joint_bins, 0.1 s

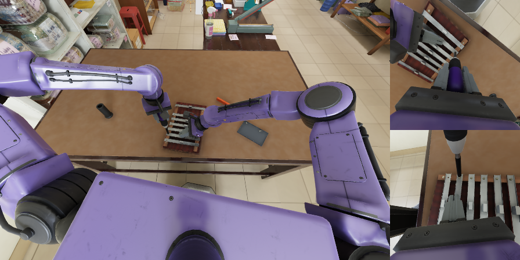R joints 102 4 46 92 1 -23 96, 403 134 52, -18 67 -72, 97 26 0, 1. L joints 135 54 43 127 -51 -83 114, 404 213 182, 2 1 -100, -51 86 0, 31. Torso joints 727. Base. Camera 113 12 665, 47 9 -88, 19 -98 0

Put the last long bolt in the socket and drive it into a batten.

128 128 128 128 128 128 128 15 128 128 128 128 128 128 128 57 128 128 128 128
